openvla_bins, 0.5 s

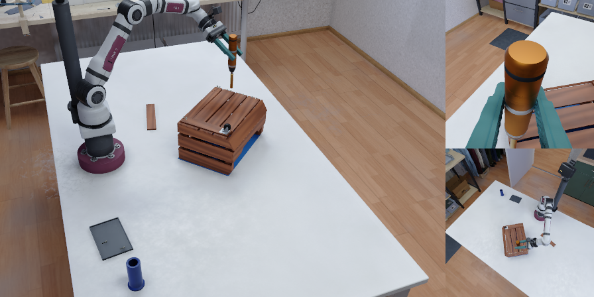R 47 -345 1776, 66 74 -9, -65 52 -55, 31. Camera 1144, 2 -79 -61

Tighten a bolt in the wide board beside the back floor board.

128 129 127 129 128 127 4
